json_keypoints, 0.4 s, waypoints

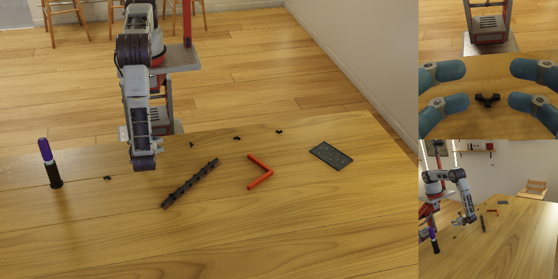R 510 -53 33, -89 7 -44, 8 100 0, 38, tips 18 -27 131, 18 27 131, -18 27 131, -18 -27 130. Base. Camera 1806 -78 1125, -75 17 -64, 21 98 1
{"arm": {"points": [617.4, -61.1, 86.3, 507.8, -81.8, 33.3, 512.3, -23.8, 33.1], "thumb": [18.4, -27.1, 130.7], "index": [18.4, 27.1, 131.0], "middle": [-18.4, 27.1, 130.7], "ring": [-18.4, -27.2, 130.3]}, "base": [0.0, 0.0, 0.000]}

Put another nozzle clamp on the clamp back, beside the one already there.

{"arm": {"points": [611.9, -64.3, 72.5, 502.2, -83.5, 19.2, 507.2, -25.8, 19.5], "thumb": [18.4, -27.2, 130.7], "index": [18.4, 27.2, 130.9], "middle": [-18.4, 27.3, 130.9], "ring": [-18.4, -27.4, 130.4]}}
